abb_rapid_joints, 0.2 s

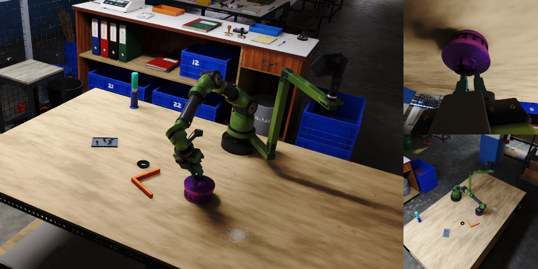R joints -22 52 27 67 -43 112 -33, 331 296 98, -48 -13 -86, 62 -75 -23, 17. Camera 853 1462 948, -36 -80 -47, -93 36 10
MoveAbsJ [-22.4,51.8,26.5,66.9,-43.2,111.7,-33.1], vmax, fine, tool0;
g_MoveTo 17.1;

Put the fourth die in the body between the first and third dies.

MoveAbsJ [-22.4,52.0,26.5,67.1,-43.1,111.2,-32.9], vmax, fine, tool0;
g_MoveTo 17.2;
